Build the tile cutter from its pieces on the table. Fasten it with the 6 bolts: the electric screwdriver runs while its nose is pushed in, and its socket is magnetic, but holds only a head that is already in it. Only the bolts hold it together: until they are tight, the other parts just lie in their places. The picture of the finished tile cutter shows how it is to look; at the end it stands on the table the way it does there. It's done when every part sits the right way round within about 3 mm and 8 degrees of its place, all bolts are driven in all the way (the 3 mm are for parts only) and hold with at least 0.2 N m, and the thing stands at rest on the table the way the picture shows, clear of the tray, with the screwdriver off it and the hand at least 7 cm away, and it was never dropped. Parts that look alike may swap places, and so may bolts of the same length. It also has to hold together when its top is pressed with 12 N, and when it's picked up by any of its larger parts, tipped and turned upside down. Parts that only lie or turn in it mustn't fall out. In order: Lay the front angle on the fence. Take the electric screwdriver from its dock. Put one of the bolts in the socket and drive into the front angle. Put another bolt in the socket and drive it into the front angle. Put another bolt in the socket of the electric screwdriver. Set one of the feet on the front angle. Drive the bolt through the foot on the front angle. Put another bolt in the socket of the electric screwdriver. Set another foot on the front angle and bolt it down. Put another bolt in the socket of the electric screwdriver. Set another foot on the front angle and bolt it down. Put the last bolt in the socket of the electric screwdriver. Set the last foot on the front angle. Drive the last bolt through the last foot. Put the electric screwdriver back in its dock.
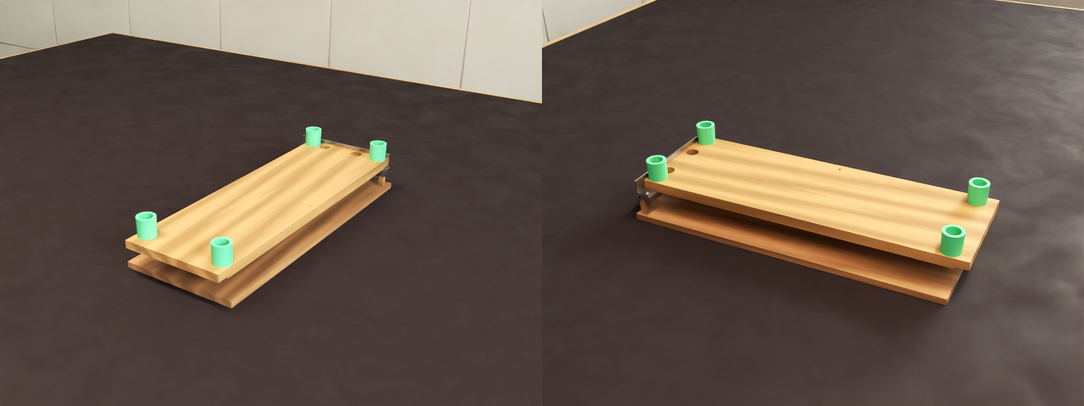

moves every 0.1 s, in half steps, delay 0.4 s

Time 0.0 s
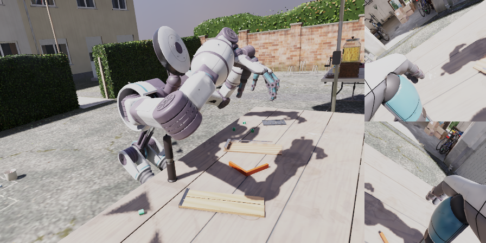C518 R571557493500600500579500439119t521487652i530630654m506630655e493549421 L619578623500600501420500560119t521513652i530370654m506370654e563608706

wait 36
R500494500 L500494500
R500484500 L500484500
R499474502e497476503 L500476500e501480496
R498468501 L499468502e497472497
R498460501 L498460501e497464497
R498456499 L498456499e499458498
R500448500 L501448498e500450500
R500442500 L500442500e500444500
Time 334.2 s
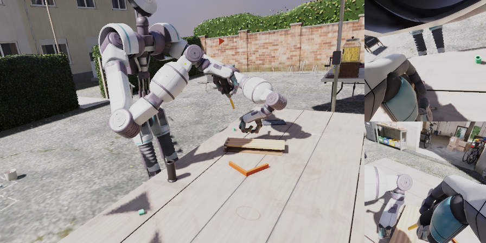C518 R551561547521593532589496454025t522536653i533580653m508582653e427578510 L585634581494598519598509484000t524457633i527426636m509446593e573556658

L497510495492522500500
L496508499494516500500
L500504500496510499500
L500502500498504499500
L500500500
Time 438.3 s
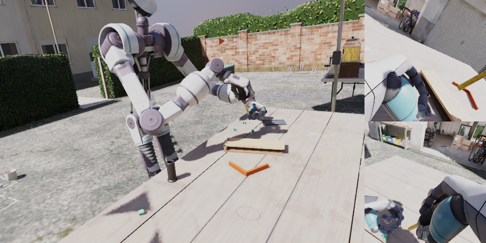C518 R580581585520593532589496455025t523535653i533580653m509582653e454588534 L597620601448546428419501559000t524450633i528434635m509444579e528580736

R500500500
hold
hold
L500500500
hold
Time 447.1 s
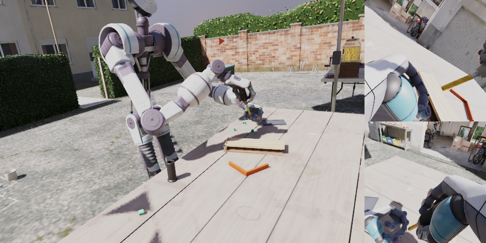C518 R582582587521593532589495455024t523536653i534579653m508582653e455588535 L593619598452539421414499551000t525450633i528434635m509444578e522582739

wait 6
Ri497489497
hold
hold
hold
Lt501496497
hold
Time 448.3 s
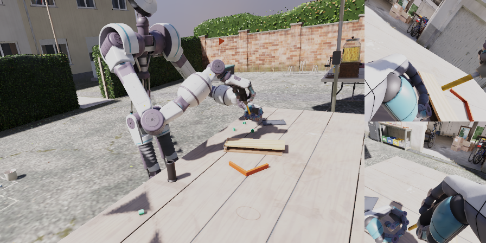C518 R582582587521593532589495455025t523536653i534580653m508582653e455588535 L593619598452539421414499551000t525449633i528434635m509444578e522582739

hold
Rt501526491
hold
hold
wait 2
Li500503499
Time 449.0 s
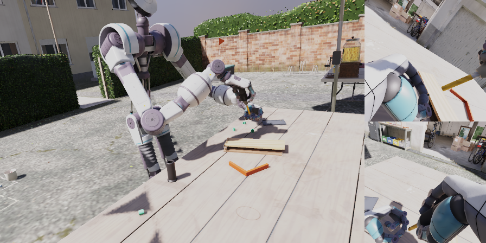C518 R582582587521593532589495455025t522535653i533580654m508582653e455588535 L593619598452539421414499551000t525450633i528434634m509444578e522582739

hold
hold
hold
hold
hold
hold
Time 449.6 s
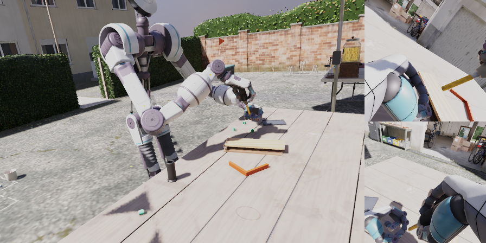C518 R582582587521593532589495455025t522536653i533580654m508582653e454588535 L593619598452539421414499551000t525450633i528434635m509444578e522582739

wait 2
R500500500
R501508496506498500500
R505516491511498499500
R505524489513496499500
R506526491513496499500
R505522495510498501500
R504514501
R503506503 L500498500
hold
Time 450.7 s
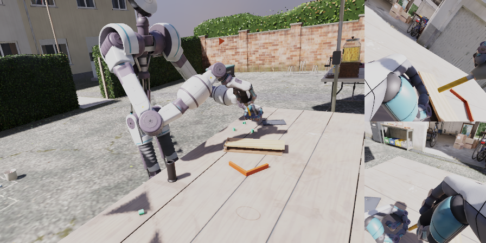C518 R583586586521590538590498456025t522536653i533580654m508582653e452590535 L593619598452539421414499551000t525450633i528434635m509444578e522582739

hold
hold
Rm501488495 Lt500495497
hold
R500500500
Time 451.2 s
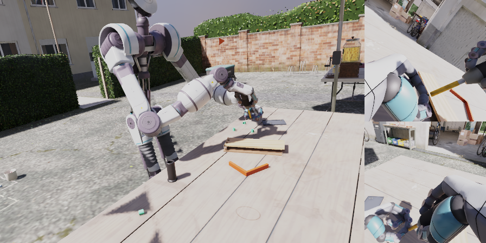C518 R584590586520588542590500457025t522536653i533580654m508582653e450591536 L593619598452539421414499551000t525450633i528434635m509444578e522582739

R502502501 Li501504498
R501504502
R501504502
R501504502
R501506504
R501508504
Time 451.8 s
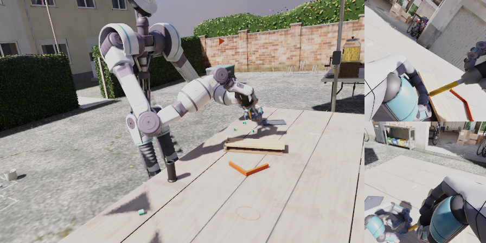C518 R584590586520588542590500457025t522535653i533580654m509582653e450591536 L593619598452539421414499551000t525449633i528434635m509444578e522582739

R501510504
R503508505 Lt501496498
R503508505 Lt501498499i500503499m500501502
R503508503 Lm500501503
R501506502501500498500 Lm500501504
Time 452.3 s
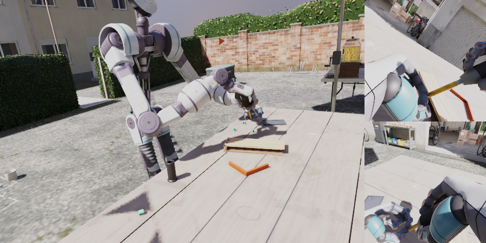C518 R584591587520588542590500457025t522535653i533579654m509582653e450591537 L593619598452539421414499551000t524449633i528434635m509444578e521582739

R501504502t503527491 Li501504497
Lm500500502
R501504502m500488496
R499506502 Lm500500501
hold
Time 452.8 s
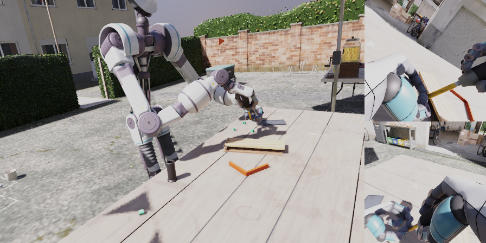C518 R585593587520588542590500457025t521535653i533579653m509582653e450592538 L593619598452539421414498551000t524448632i527433636m509445582e521582739

R502506501 Lt501500501
R504504501 L499496498
R502500501 Li501505497
R498494499
R497490497
hold
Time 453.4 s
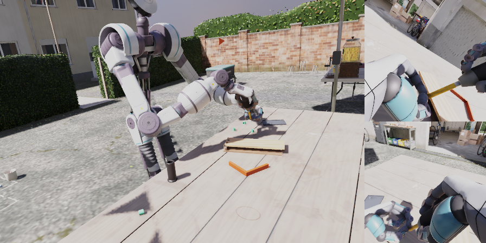C518 R585593587520588542590500457025t522535653i533579653m509582653e449592538 L593619598452539421414498551000t524448632i527432636m509445583e521582739

L498498499
hold
Rt503527491
Lt500500501
hold
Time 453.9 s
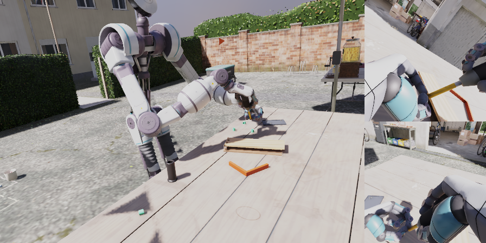C518 R584592586520588542590500457025t522535653i533579654m509582653e450591537 L593619598452538421414499551000t525448632i527432636m509445583e522582738

Lm500500499
hold
L500502500t500501501i501504497
hold
R500496500 L499504502i501503498m500500501
L501508504m500500502
Rt503527491 L503510505i500502499m500500503
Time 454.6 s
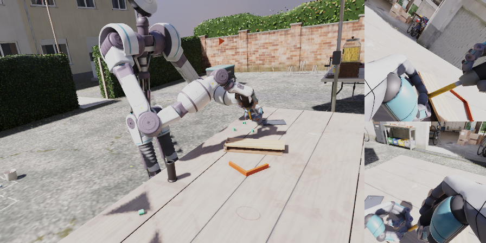C518 R584592586520588542590500457025t522535653i533579654m509582653e450591537 L593619598452538421414499551000t525448632i527432636m509445583e522582739

L505512505
L506514508m500500502
L504514507
L504514507
L503510505
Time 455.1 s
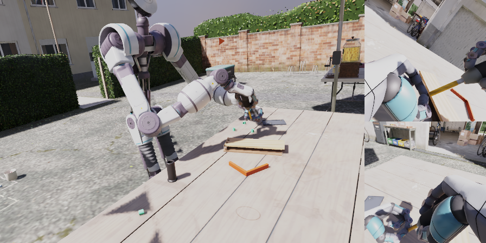C518 R584592587520588542590500457025t522535653i533579654m509582653e450591537 L593620599452538421414499551000t524450633i528434635m509445584e521583738

hold
hold
hold
hold
hold
